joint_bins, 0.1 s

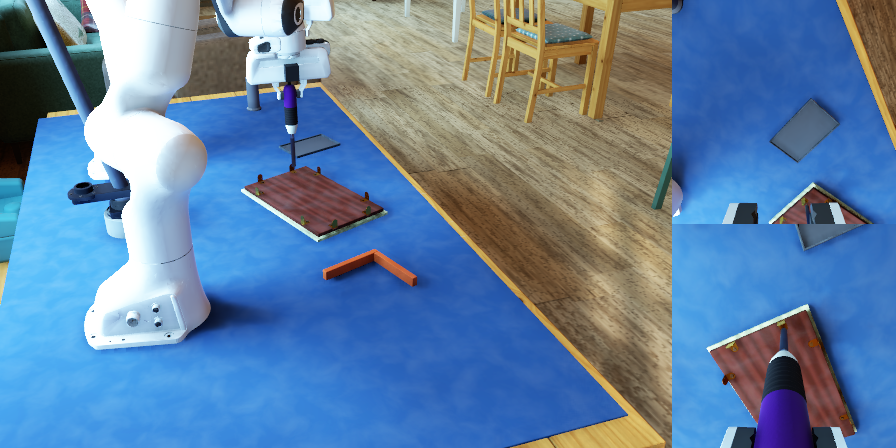R joints 29 19 27 112 -11 52 -25, 418 134 226, 0 0 -100, 100 -5 0, 31. L joints -8 -12 0 137 0 55 52, 520 430 301, 0 1 -100, 87 -50 -1, 30. Camera 60 -1442 758, 25 84 -49, 96 -29 -2

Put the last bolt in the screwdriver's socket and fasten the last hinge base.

128 129 128 128 128 127 128 1 128 128 128 128 128 128 128 95
